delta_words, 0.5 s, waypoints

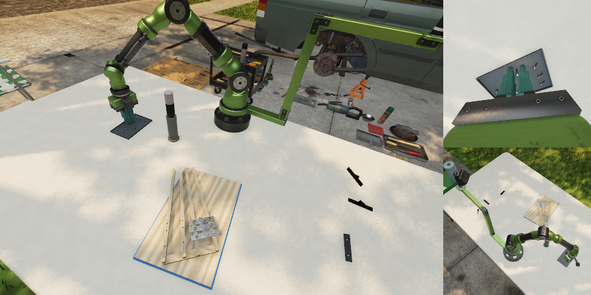R -359 547 706, 0 100 0, 63 -1 77, 13. Camera 562, 6 69 72, 100 -8 0

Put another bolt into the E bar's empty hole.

R right 0 close 13
